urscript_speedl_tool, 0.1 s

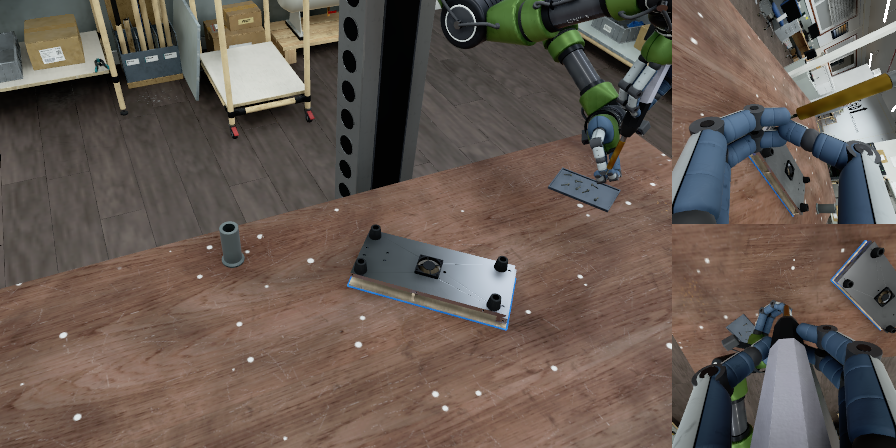R 550 553 922, -5 100 1, -91 -4 -41, 19, tips 0 -17 145, 12 20 146, -12 19 146. L 535 712 921, -24 21 -95, -56 -83 -4, 0, tips 0 4 129, 12 -3 131, -12 -3 131. Base. Camera 1683, 1 68 73, 100 -2 0

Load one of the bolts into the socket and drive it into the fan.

speedl(in_tool([-0.002, 0.002, -0.046, 0.00, 0.00, 0.00]), a=5) # right
rq_move(246) # right
set_thumb([0.000, 0.000, 0.000]) # right
set_index([0.000, 0.000, 0.000]) # right
set_middle([0.000, 0.000, 0.000]) # right
speedl(in_tool([0.000, 0.000, 0.000, 0.00, 0.00, 0.00]), a=5) # left
rq_move(255) # left
set_thumb([0.000, 0.000, 0.000]) # left
set_index([0.000, 0.000, 0.000]) # left
set_middle([0.000, 0.000, 0.000]) # left
set_base([0.000, 0.000, 0.00])
